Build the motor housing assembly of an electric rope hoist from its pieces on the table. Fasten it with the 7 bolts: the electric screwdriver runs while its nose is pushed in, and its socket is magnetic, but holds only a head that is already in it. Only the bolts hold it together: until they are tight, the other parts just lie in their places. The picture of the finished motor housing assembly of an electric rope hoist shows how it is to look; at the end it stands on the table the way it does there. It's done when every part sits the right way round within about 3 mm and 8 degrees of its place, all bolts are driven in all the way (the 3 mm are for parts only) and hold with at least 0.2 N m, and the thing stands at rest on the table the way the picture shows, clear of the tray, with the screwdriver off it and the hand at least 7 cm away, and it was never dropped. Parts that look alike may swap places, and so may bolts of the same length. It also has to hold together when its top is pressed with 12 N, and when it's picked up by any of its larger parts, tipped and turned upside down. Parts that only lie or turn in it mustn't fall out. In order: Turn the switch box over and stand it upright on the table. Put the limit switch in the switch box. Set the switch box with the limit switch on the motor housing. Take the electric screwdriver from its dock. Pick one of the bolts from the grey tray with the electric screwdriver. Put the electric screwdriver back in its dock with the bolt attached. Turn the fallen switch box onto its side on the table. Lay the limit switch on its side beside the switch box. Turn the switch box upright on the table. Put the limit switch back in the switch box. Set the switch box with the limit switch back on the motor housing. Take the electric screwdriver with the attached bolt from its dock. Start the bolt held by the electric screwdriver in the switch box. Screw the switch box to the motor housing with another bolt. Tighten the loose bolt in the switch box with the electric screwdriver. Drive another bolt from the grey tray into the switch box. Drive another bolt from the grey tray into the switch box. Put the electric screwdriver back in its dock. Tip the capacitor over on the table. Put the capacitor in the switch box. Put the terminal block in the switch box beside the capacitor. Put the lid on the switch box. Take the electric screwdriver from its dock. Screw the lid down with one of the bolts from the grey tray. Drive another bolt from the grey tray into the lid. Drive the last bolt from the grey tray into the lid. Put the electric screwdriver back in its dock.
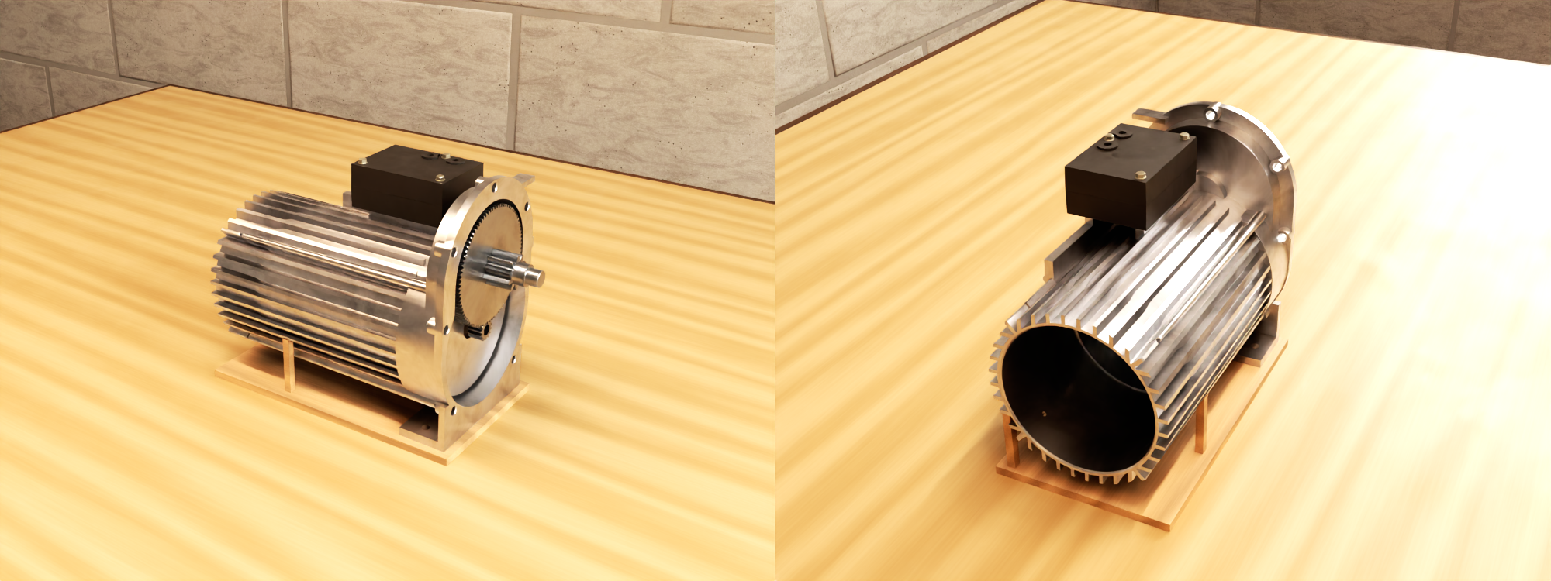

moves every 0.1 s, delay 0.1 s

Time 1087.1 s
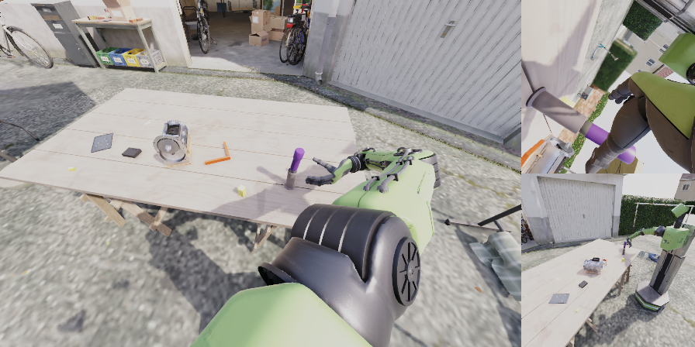C550 R551633364407509537464509407096t515488623i521605625m504607626r487607621e587578316 E452550

hold
R500500500500500500500
hold
hold
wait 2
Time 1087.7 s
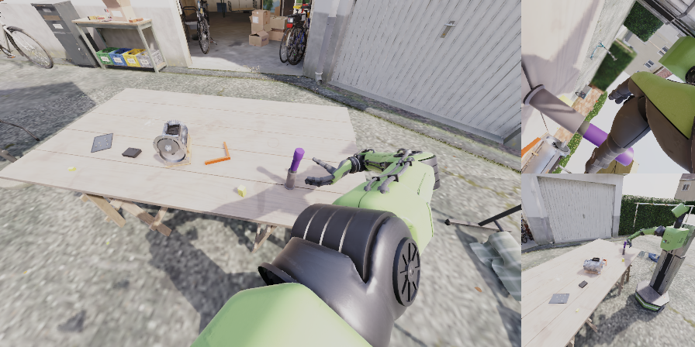C550 R550633364407507536464510407096t515488623i521605625m504607626r487607621e587579316 E452550

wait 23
R495500503500501500500
R487501508500502500500
R483501510500502500500
R483501508500502500500
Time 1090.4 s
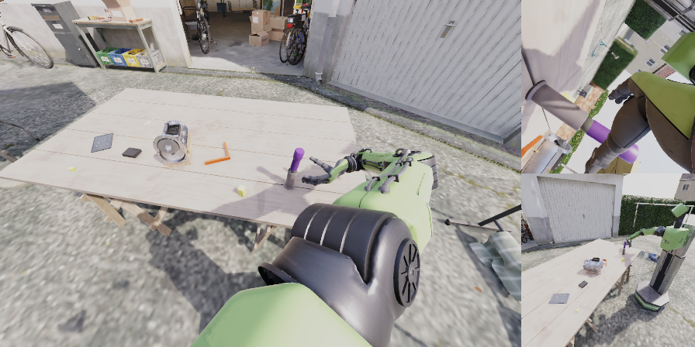C550 R547633366408507538463509408096t515488623i521605625m504607626r487607621e586579316 E452550

R485501507
R485501506500502500500
R485501506
R486501506500502500500
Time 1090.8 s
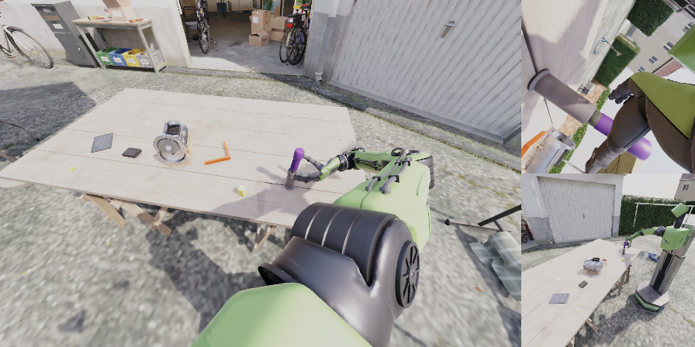C550 R540633370409507540460509409096t515488623i521605625m504607626r487607621e586579317 E452550

R486501507500502500500
R485501507500503500500
R488500506
R494500503
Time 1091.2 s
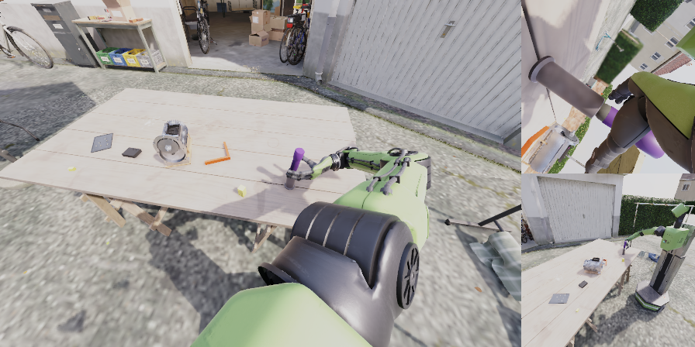C550 R534634373410506543457509410096t515488623i521605625m504607626r487607621e585580318 E452550

hold
hold
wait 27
R497500501500501500500
R489500505500502500500
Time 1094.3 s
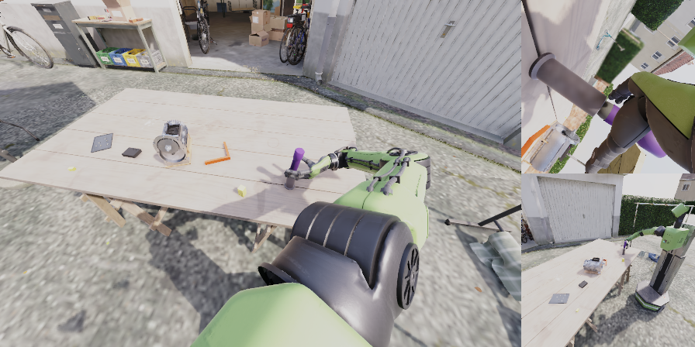C550 R533634373410507544457510410096t515488623i521605625m504607626r487607621e585580318 E452550

R485501507500503500500
R486501507500503500500
R488501507500503500500
R489501507500504500500
